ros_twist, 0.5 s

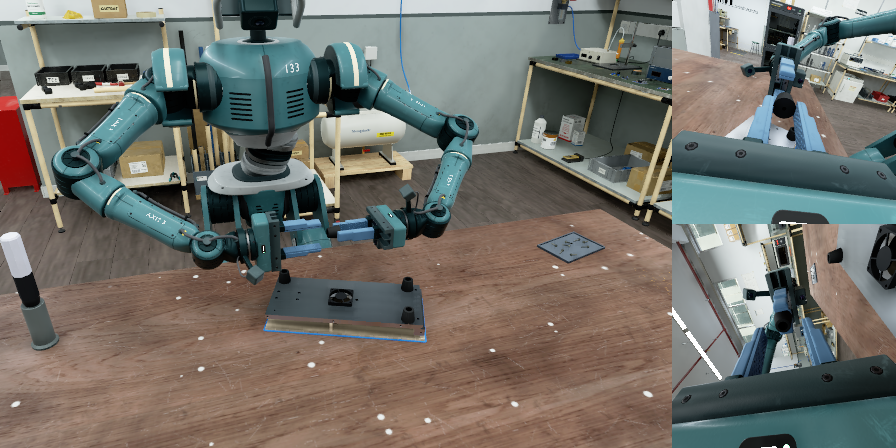R 451 28 170, 1 100 0, 0 0 -100, 44. L 449 84 171, 0 -100 1, -100 0 0, 26. Base. Camera 1296 -184 656, -85 26 -47, 29 96 1

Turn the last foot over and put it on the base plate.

right_twist: {linear: {x: -0.001, y: 0.027, z: 0.004}, angular: {x: 0.02, y: 0.00, z: 0.00}}
right_gripper: {position: 0.044}
left_twist: {linear: {x: 0.000, y: 0.000, z: 0.000}, angular: {x: 0.00, y: 0.00, z: 0.00}}
left_gripper: {position: 0.000}
cmd_vel: {linear: {x: 0.000, y: 0.000}, angular: {z: 0.000}}
